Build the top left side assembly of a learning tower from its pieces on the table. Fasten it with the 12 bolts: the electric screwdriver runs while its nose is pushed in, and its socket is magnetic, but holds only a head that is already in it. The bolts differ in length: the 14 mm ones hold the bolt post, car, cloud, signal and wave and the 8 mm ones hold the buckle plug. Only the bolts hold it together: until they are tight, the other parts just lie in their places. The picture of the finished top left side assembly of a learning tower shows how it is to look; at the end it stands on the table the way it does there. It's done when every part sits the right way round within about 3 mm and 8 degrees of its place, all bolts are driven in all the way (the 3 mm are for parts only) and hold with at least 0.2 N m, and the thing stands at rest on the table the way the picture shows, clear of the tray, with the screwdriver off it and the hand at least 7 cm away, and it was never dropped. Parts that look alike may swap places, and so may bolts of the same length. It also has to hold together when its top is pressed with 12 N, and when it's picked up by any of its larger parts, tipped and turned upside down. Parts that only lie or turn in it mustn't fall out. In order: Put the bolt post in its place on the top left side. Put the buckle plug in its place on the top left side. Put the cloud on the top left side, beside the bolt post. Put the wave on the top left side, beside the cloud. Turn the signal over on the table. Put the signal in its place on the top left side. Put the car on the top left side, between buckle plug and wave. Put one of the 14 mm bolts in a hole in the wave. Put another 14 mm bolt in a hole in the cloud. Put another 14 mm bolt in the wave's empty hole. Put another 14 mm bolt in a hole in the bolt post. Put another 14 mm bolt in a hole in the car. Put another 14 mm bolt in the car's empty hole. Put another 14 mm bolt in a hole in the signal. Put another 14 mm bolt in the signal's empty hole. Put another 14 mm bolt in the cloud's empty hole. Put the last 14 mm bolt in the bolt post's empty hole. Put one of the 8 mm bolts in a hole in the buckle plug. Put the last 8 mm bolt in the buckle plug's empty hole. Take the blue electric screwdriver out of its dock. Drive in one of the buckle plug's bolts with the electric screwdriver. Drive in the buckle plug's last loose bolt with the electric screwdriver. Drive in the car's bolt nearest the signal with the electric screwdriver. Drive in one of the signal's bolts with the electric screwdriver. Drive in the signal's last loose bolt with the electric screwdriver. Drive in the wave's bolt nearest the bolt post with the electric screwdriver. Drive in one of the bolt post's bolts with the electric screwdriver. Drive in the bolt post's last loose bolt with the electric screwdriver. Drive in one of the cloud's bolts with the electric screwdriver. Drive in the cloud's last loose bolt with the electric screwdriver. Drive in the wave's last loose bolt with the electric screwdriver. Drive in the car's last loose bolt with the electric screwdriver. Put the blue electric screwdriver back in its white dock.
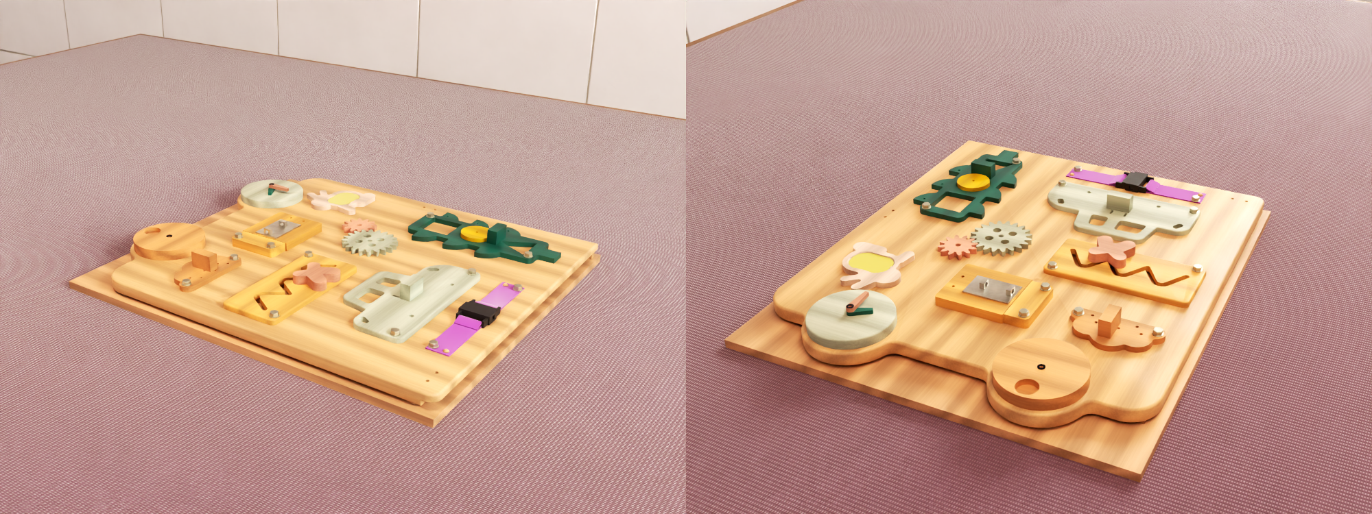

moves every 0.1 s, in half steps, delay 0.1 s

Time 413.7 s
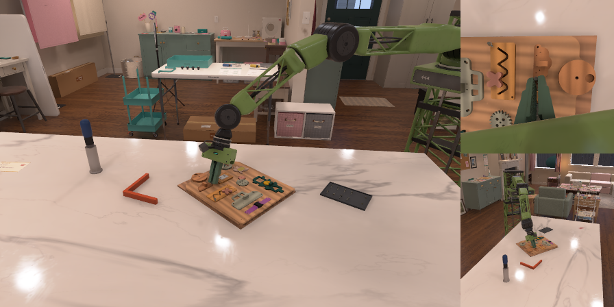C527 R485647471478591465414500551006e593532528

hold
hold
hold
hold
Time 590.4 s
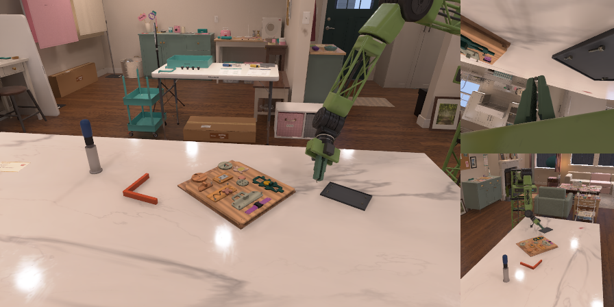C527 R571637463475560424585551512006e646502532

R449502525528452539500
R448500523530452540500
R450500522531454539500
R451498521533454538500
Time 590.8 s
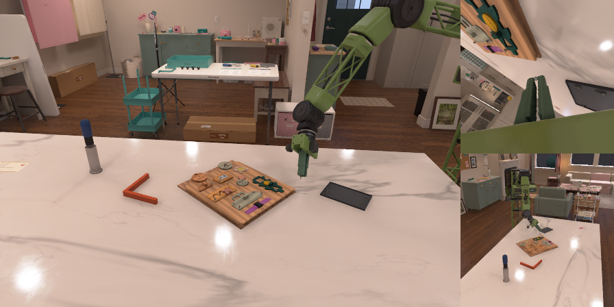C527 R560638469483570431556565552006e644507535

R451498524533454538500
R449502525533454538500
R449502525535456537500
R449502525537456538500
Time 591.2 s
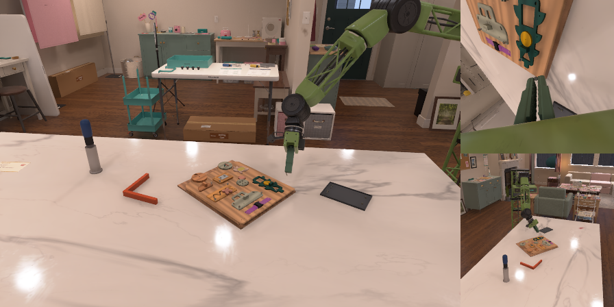C527 R549637474484581444513558580006e643511535

R449502525537456538500
R448502523536456536500
R450502522538456535500
R452506522540458534500
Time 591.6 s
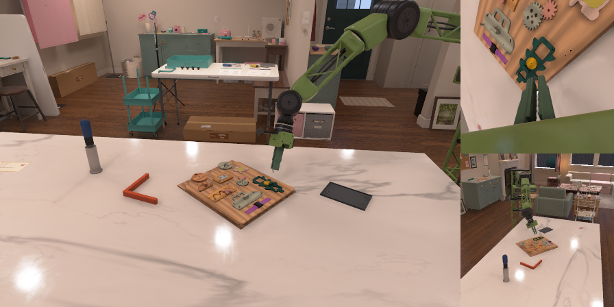C527 R537638480477589461471532590006e643516533

R457516519533464528500
R464526515526472521500
R478528510517482515500
R489520505508490509500
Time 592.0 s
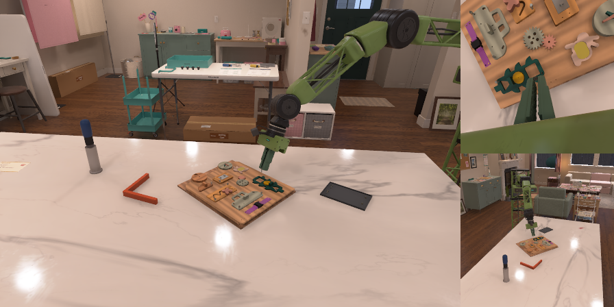C527 R528641484468591475445504583006e643524531

R495508503505496504500
hold
R502504499
hold
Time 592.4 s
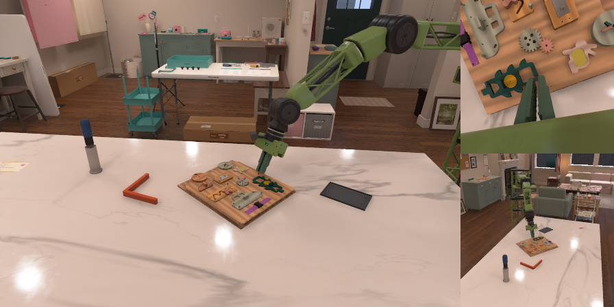C527 R527643484466591477442499582006e643526530

hold
hold
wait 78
R500504500
R500508500
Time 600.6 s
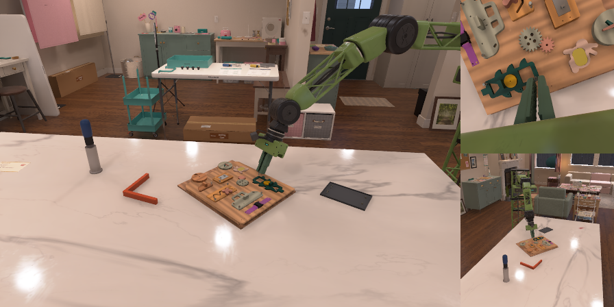C527 R528644484466591477442500582006e643526530

R502508499
R502506499
R500506500
R500506500
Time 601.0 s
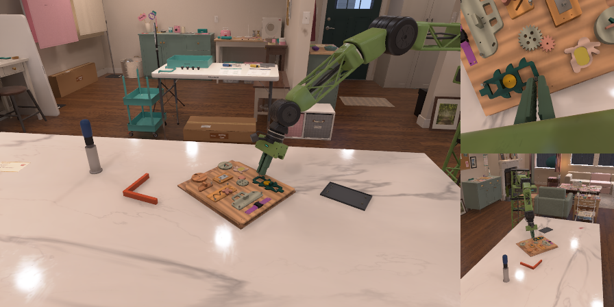C527 R528645484466591477442500582006e643527530

R500506500
R500504500
R500504500
R500504500
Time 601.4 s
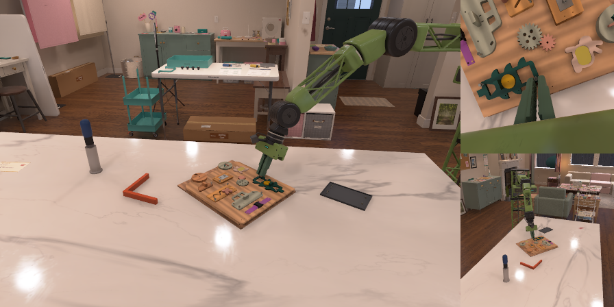C527 R528646484466591477442500582006e643528530

hold
hold
hold
R500506500
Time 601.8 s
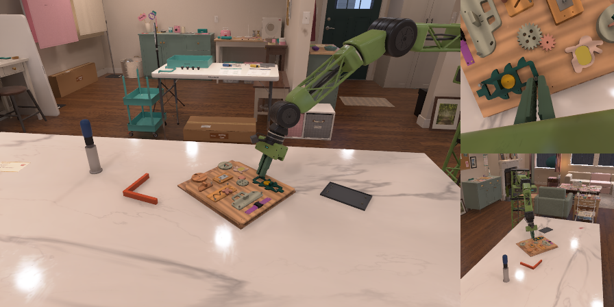C527 R528646484466591477442500582006e643528530

hold
R500504500
hold
hold
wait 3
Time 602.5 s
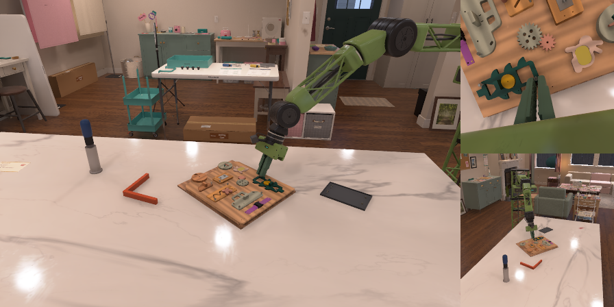C527 R528646484466591477442500582006e643528530

hold
hold
hold
hold
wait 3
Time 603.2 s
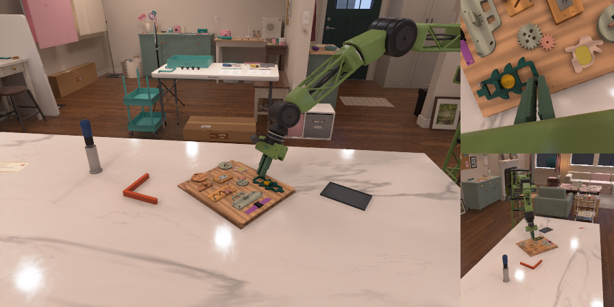C527 R528646484466591477442500582006e643528530

hold
hold
hold
hold
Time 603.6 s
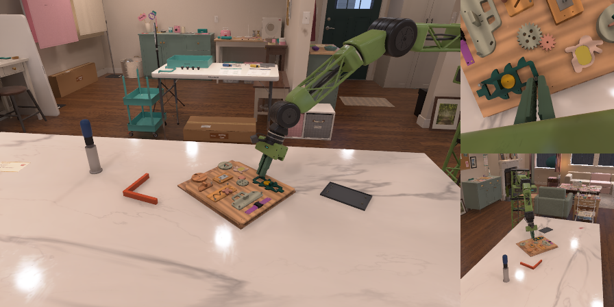C527 R528646484466591477442500582006e643528530

hold
hold
hold
hold
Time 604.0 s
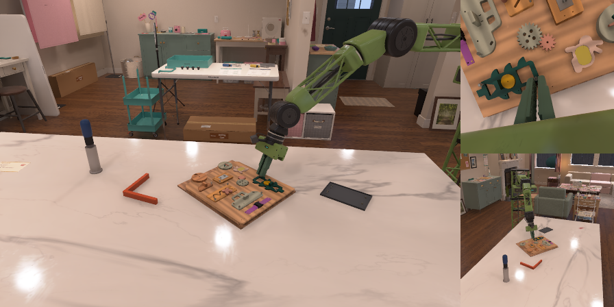C527 R528646484466591477442500582006e643528530

hold
hold
hold
hold
hold
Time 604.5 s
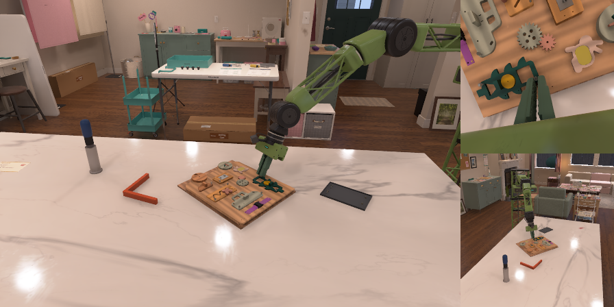C527 R528646484466591477442500582006e643528530

hold
hold
hold
hold
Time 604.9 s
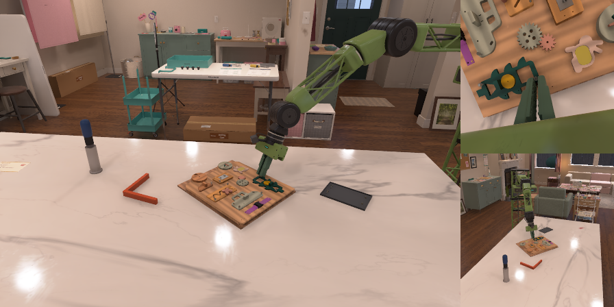C527 R528646484466591477442500582006e643528530

hold
hold
hold
hold
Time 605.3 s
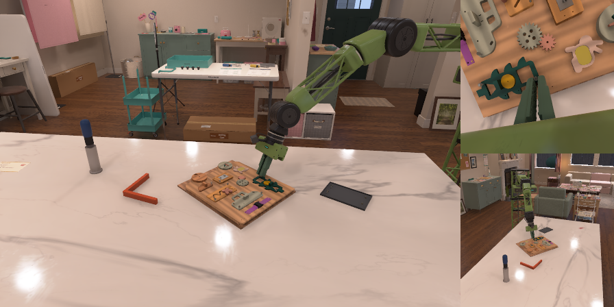C527 R528646484466591477442500582006e643528530

hold
hold
hold
hold
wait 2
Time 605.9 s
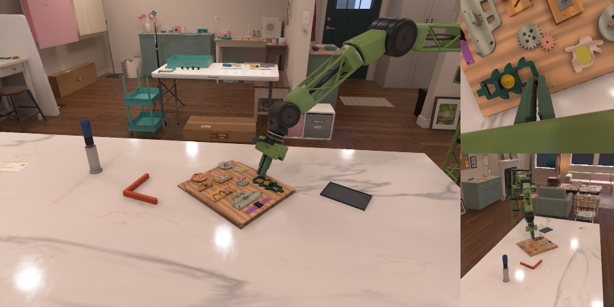C527 R528646484466591477442500582006e643528530

hold
hold
hold
hold
hold
